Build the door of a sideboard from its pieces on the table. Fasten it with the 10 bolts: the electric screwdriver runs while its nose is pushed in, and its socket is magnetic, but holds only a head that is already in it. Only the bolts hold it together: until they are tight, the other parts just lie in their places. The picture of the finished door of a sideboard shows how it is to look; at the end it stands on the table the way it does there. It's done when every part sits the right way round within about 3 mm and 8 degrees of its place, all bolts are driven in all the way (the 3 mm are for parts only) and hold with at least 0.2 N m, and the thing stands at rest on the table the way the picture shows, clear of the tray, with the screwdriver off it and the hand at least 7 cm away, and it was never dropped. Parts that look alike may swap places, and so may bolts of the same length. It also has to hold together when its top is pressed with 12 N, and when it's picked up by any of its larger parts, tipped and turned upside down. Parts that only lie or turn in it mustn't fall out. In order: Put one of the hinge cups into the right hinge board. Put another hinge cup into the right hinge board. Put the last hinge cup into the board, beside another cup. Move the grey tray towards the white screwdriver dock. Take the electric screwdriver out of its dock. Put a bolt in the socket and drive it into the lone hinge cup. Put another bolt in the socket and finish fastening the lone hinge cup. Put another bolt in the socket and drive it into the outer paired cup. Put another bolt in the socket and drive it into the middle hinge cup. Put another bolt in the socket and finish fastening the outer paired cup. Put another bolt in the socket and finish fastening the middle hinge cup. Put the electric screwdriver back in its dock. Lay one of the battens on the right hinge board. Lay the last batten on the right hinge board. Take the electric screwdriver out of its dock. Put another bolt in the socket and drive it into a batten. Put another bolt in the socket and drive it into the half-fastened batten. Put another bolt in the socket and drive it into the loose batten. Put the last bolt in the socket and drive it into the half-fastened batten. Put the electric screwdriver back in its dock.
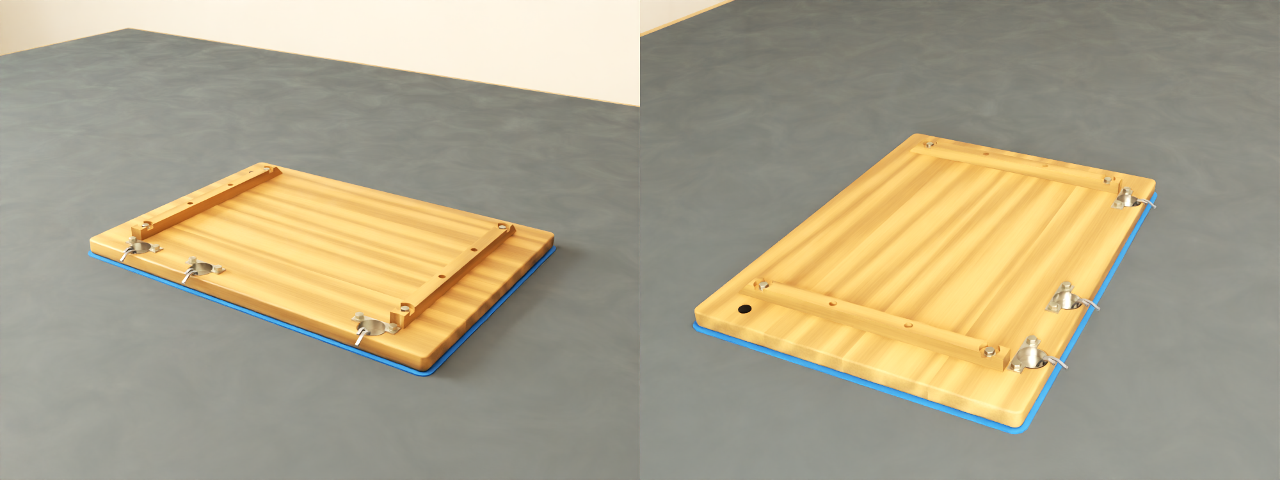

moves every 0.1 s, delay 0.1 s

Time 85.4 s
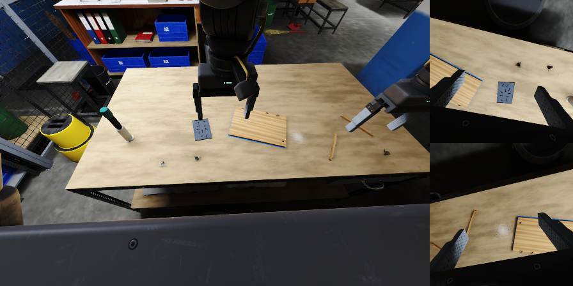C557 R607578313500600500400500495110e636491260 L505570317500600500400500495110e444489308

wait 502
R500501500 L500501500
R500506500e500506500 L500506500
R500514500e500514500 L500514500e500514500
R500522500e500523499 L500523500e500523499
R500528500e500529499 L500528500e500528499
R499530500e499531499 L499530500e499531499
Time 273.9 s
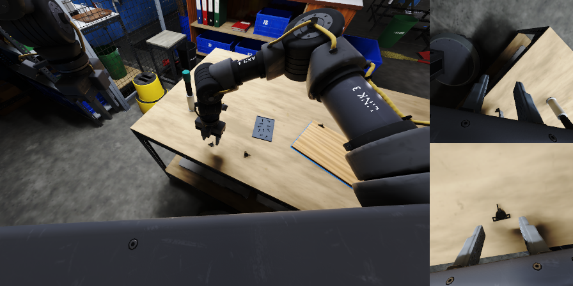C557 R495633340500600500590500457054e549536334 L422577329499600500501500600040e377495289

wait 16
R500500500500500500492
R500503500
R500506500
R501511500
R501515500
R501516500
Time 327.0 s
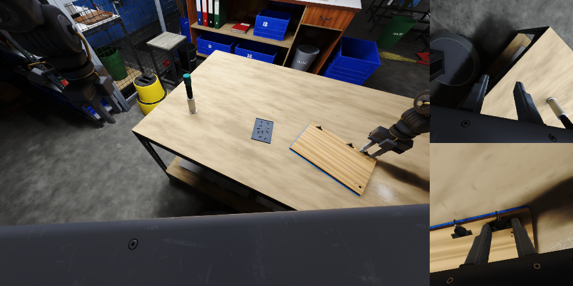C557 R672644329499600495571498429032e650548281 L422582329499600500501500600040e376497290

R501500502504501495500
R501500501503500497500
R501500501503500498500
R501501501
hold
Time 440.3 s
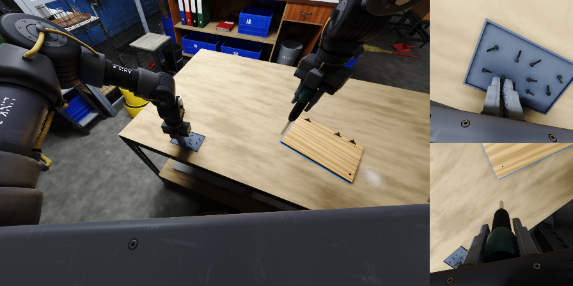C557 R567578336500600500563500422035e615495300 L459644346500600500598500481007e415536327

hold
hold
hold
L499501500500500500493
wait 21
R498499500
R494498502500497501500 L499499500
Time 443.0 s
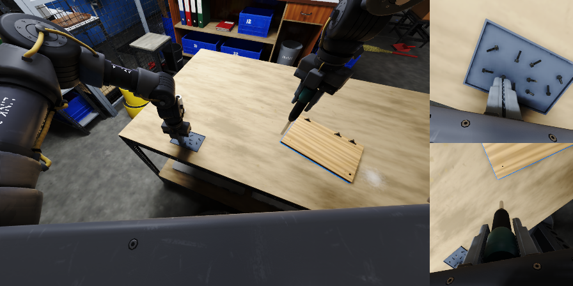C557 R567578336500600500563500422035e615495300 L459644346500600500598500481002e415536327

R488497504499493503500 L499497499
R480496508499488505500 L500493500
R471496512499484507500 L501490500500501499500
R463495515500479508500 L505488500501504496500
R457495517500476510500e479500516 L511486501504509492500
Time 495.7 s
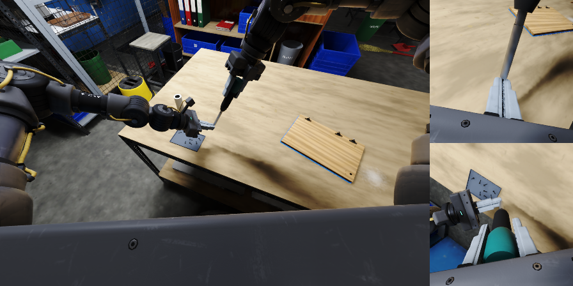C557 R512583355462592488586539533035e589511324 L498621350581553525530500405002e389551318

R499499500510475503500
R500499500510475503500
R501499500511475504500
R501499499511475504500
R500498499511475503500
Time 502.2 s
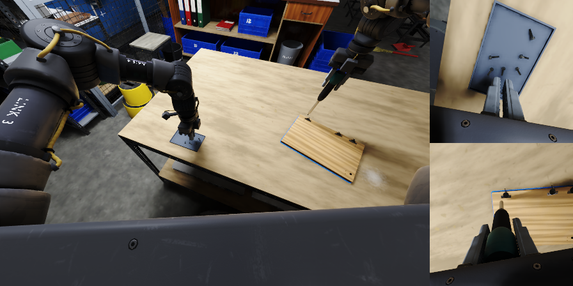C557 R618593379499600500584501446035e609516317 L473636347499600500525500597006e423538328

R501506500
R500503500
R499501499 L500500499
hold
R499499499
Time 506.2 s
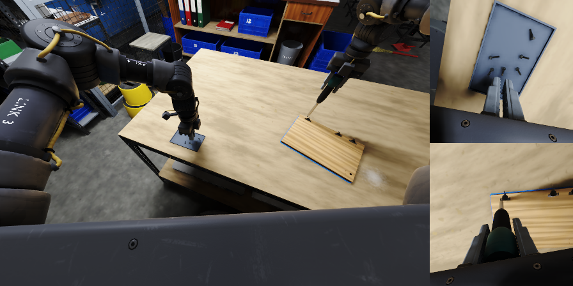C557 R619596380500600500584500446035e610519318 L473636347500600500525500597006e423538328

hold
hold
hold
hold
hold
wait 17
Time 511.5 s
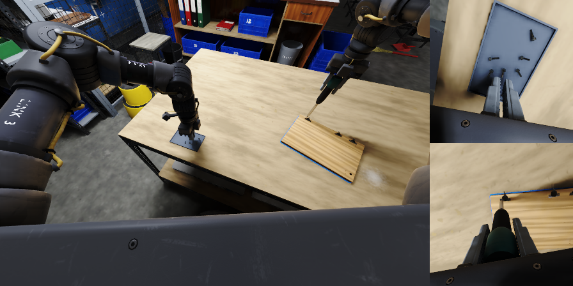C557 R619598380500600500584500446035e610520319 L473638347500600500525500597006e423539328

R500505499 L498510500
R499504499 L499508499
R499502499 L500507499
R500501499 L500505500
R500500500 L500504500
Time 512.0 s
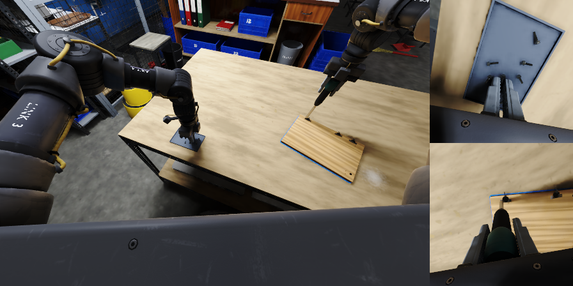C557 R619601380500600500584500446035e611521319 L472643347499600500524501597006e423543329

L500502500
hold
hold
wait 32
R500499499 L500502499500500500494
R500500499 Le501498500
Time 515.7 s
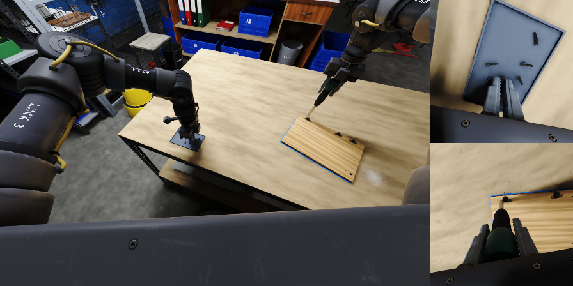C557 R619601380500600500584500446035e610522319 L472643347500600500524500597006e423543329

R500502500e502498498
R500503500
R499503500
R499504500500501499500
R500504500
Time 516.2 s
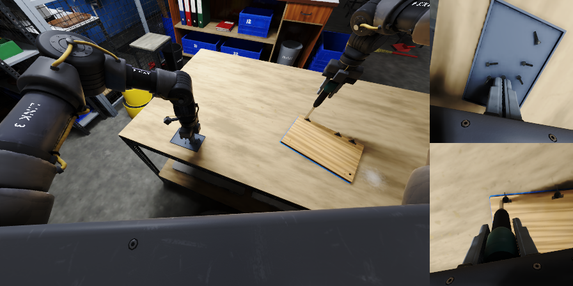C557 R619603380500600500584500446035e611522319 L472644347500600500524500597002e424542329

R500506500500500500500
R501506500
hold
R500504500
hold
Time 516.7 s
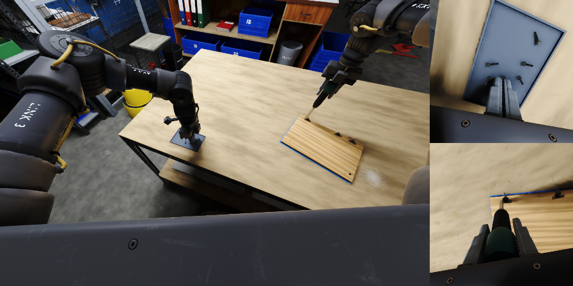C557 R619603380500600501584500445035e612523319 L472644348500600500524500597001e424542329

hold
hold
hold
hold
hold
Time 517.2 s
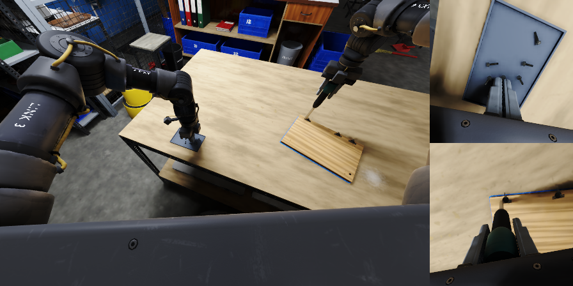C557 R619604380500600501584500446035e612523319 L472644348500600500524500597002e424542329

hold
hold
hold
hold
L500501500
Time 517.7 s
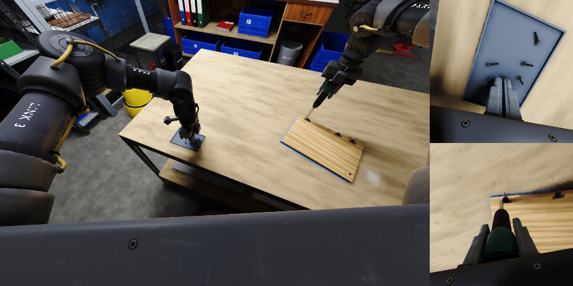C557 R619604380500600501584500446035e612523319 L472644348500600500524500597002e424542329

L500499500
R500504500 L500496500
L501492500
R500504500 L501489500501502499500
L503488501501508497500
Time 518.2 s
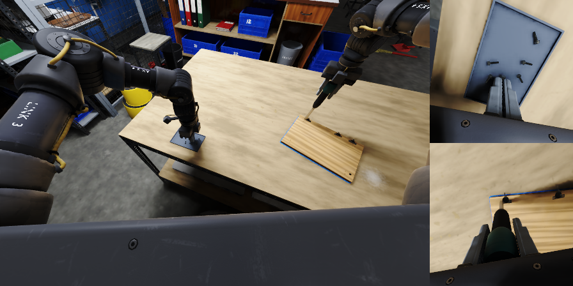C557 R619604380500600500584500446035e612523319 L472642347500600500524500597002e424541329

L505488502503517494500
R501504500 L509489502505527491500
L513489502509537488500
L516488502513545486500
R500504500 L518488502517549485500e469496492
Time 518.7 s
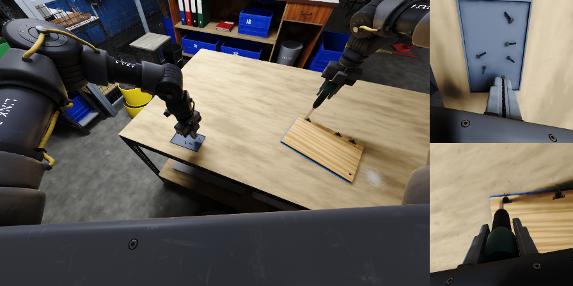C557 R619604380500600500584500446035e612523319 L476636348515599506562486577002e417537328

L518488502521551485500
L518487502524550486500
R500504500 L518487502527549488500e471505491
L518488502531547489500
L519488503534545490500
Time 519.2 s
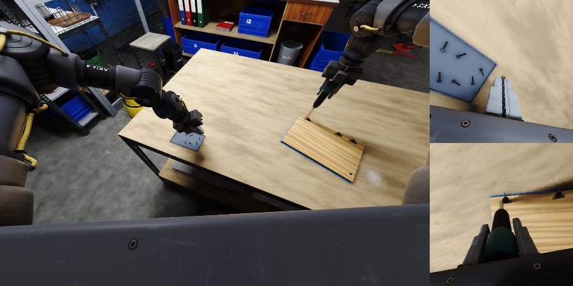C557 R619603380500600500584500446035e612522319 L487628349550585517586452483002e400537323

R501504500 L519488503537542491500e479516493
L519489503540540491500
L518489502540536492500
R500505500 L515491501538531493500e488520495
L513492501532524495500
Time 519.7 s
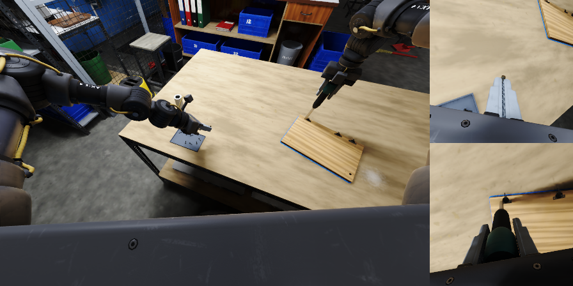C557 R619604380500600500584500445035e612523319 L496623350575562524545480413001e392546320

L509494501523515497500
L505496501514509498500
hold
hold
hold
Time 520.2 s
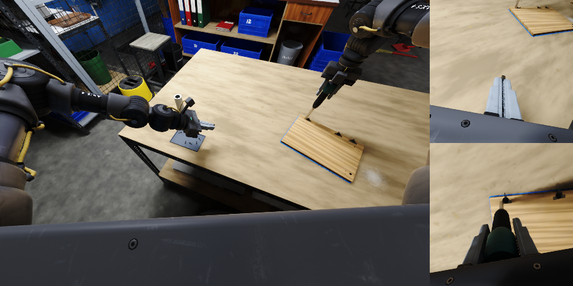C557 R619604380500600500584500446035e612523319 L498621350581553526530500405001e390550319

hold
hold
hold
hold
hold
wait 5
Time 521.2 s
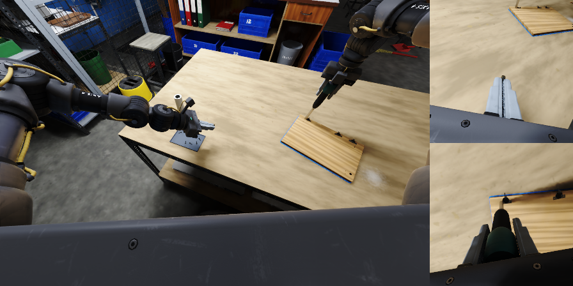C557 R619604380500600500584500446035e612523319 L498621350581553525530500405001e390550319

hold
hold
hold
hold
hold
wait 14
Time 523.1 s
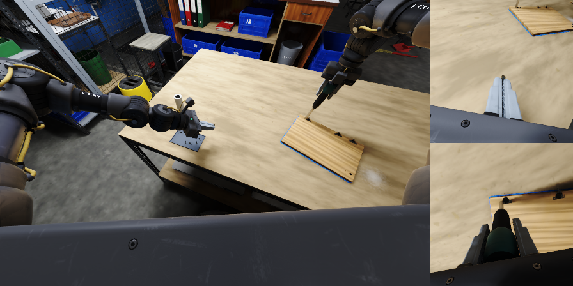C557 R619604380500600500584500446035e612523319 L498621350581553525530500405001e390550319

hold
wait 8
R500501500
R500499500
R500496500
R501494500
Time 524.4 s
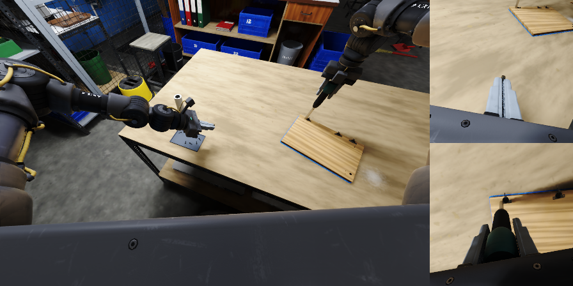C557 R619603380500600500584500446035e612522319 L498621350581553525530500405001e390550319

R500492500
R498488499
R492486498500499500500 L500499499
R485486496500497501500
R475485495499495503500
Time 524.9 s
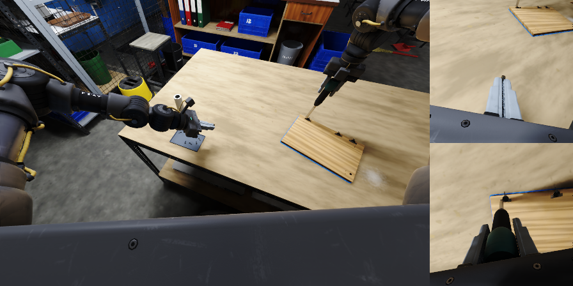C557 R617599380500600500584500446035e611519318 L498621350581553525530500405001e390550319

R466485492499493504500
R454484489499491505500
R448485487499490506500
R446485486499490506500e497487496
R446485486499490507500
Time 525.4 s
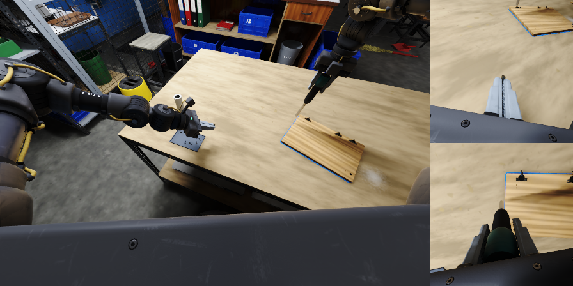C557 R600593376493600498590505457035e611514316 L498621350581553525530500405001e390550319

R446485487499490507500
R446485487499490507500
R445486487499490507500
R445486487499490507500
R445485487500490507500e488492503
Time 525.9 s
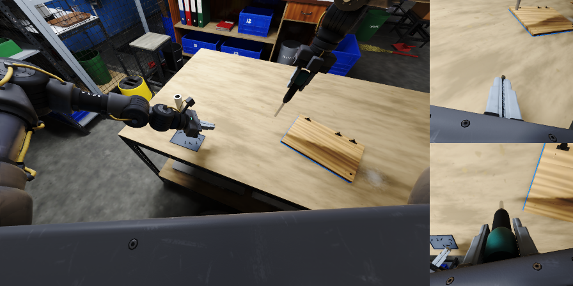C557 R573586369483598495595515473035e608510315 L498620350581553525530500405001e390549319

R446485487500490507500
R446484486500490507500
R446485486500490507500
R447485487501490507500
R447486488501491507500
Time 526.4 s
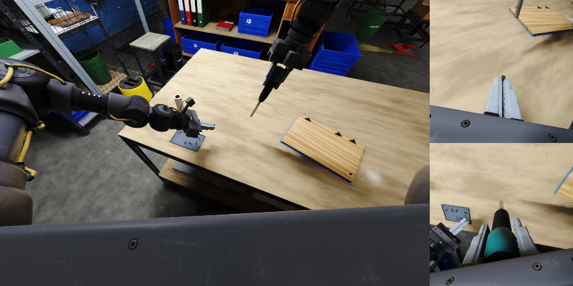C557 R546579363473596492596526490035e601507318 L498621350581553525530500405001e390550319

R447487488501491507500
R451490488501492507500
R459494490501493506500
R470499493501495504500e489501505
R481503495
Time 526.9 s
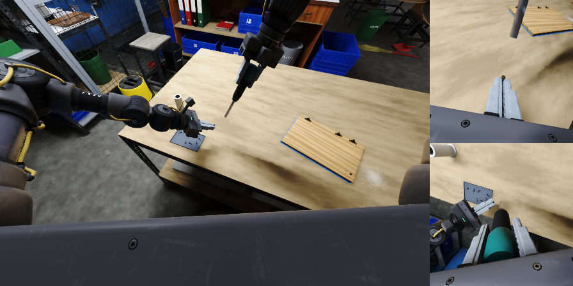C557 R521574357465593489593536504035e593507321 L498621350581553525530500405001e390550319

R490504497500499501500
R496503498500499501500
R498502500
R500500500
hold
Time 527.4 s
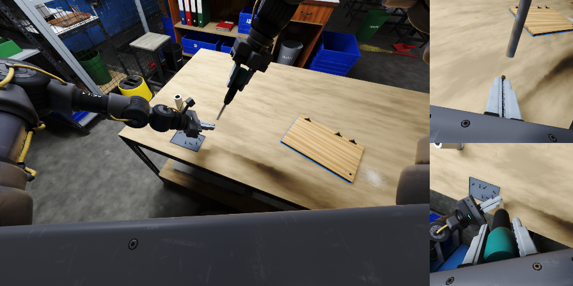C557 R515576356463592488592538507035e590509323 L498621350581553525530500405001e390550319

hold
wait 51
R500500499
R498503499
R497506498
R495511498
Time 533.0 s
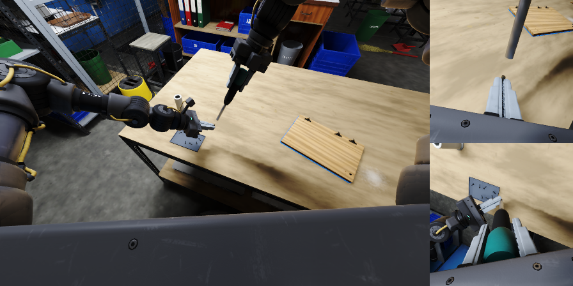C557 R515577356463592488592538507035e590510323 L498621350581553525530500405001e390550319

R495513498
R495511498
R496508498
R498505498
R499503499
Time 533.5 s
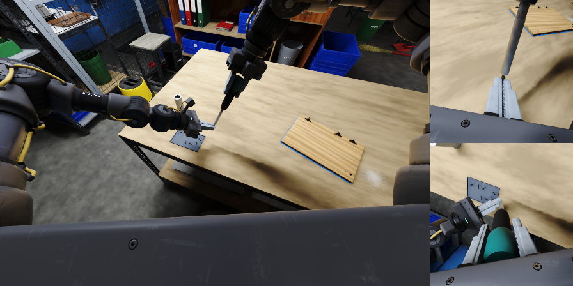C557 R513583355463592488592538507035e589513325 L498621350581553525530500405001e390550319

R499501499
hold
R500500499
hold
hold
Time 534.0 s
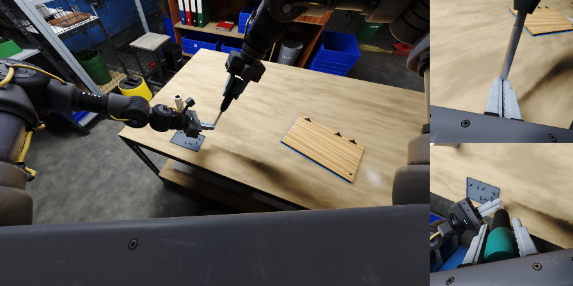C557 R512584355463592488592538507035e590514325 L498621350581553525530500405002e390550319

R500498499
R499498500
R499498501501497501500
R500499500505488502500
R501499500508480504500
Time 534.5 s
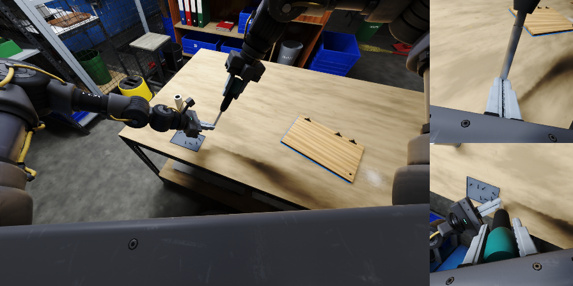C557 R512584355463592488591539514035e589513325 L498621350581553526530500405002e390550319

R501499499510476504500
R500498499511475503500
R499498499511475503500
R499499500510475503500
R500499500510475504500e498492497
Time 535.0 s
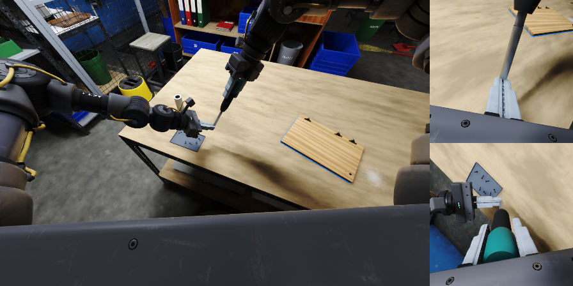C557 R512584355463592488573537557035e589511324 L498621350581553525530500405001e390550319

R501499500511475504500
R501498499511475504500
R500498499511475503500
R499498500510475503500
R499499500510475503500
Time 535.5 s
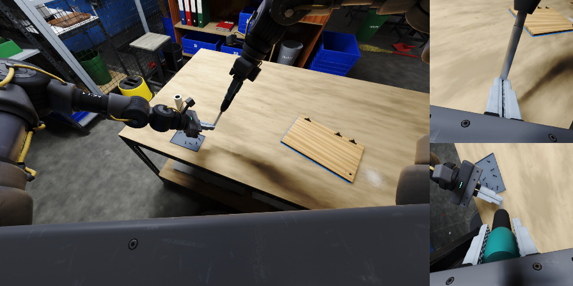C557 R512584355463592488539527588035e588508323 L498621350581553526530500405001e390550319

R500499500511475503500
R501499500510478503500
R501499500506487502500 L500499499
R501499500502495501500
R500499500
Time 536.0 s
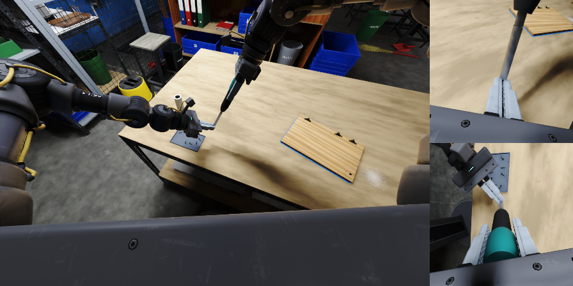C557 R512584355462592488510517598035e588506322 L498621350581553526530500405002e390550319

hold
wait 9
L500500500500500500515
L500500500500500500508
hold
hold
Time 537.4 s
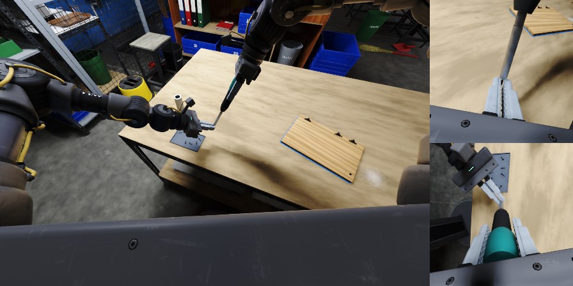C557 R512584355462592488510517598035e588506322 L498621350581553525530500405009e390550319

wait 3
R501497500 L498499499
R501495500 L496498498
R502492500 L494496497
R503491500 L494495497
R504490500 L493494498
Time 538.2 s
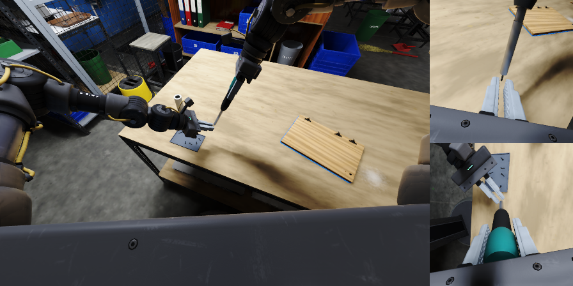C557 R513582355462592488510517598035e588505321 L496620349581553525530500405009e388549318

R504491501 L494495498
R503492501 L496497498
R502494501 L498498499
hold
hold
